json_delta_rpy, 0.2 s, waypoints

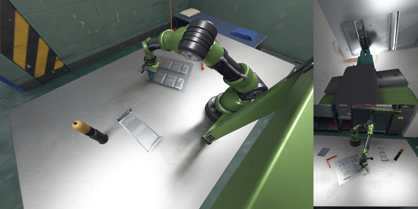R 444 135 27, 0 -3 -100, -90 -44 1, 5. Camera 31 455 531, 39 -35 -85, -66 -75 0

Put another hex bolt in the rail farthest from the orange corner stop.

{"arm": {"position": {"x": 0.1, "y": -1.5, "z": -2.0}, "rotation": {"roll": 0.4, "pitch": -0.3, "yaw": 0.5}, "grip": 0.03}}
